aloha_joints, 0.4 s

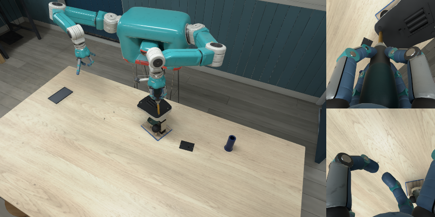R joints 82 93 -68 133 -73 86 148, 325 -330 300, 0 0 -100, 0 100 0, 12, tips 0 -13 111, 96 0 108, 0 12 111, -95 0 110. L joints 94 48 -67 85 -80 100 -52, 503 176 350, 0 0 -100, -34 -94 0, 22, tips 0 17 123, 16 0 123, 0 -19 122, -18 0 122. Torso joints 466. Base. Camera 1212 430 1079, -64 -21 -74, -29 96 -1
[1.641, 0.843, -1.177, 1.479, -1.390, 1.738, -0.916, 0.18, 0.000, 0.017, 0.123, 0.016, 0.000, 0.123, 0.000, -0.019, 0.122, -0.018, 0.000, 0.122, 1.431, 1.623, -1.185, 2.317, -1.278, 1.507, 2.589, 0.09, 0.000, -0.013, 0.111, 0.096, 0.000, 0.108, 0.000, 0.012, 0.111, -0.095, 0.000, 0.110, 0.466, 0.000, 0.000, 0.000]

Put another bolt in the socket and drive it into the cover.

[1.631, 0.847, -1.179, 1.493, -1.396, 1.729, -0.910, 0.06, 0.001, -0.006, 0.109, -0.016, -0.003, 0.100, 0.003, 0.014, 0.099, 0.010, -0.003, 0.104, 1.431, 1.623, -1.185, 2.318, -1.278, 1.507, 2.589, 0.09, 0.000, -0.013, 0.111, 0.097, 0.000, 0.109, 0.000, 0.012, 0.111, -0.096, 0.000, 0.108, 0.466, 0.000, 0.000, 0.000]
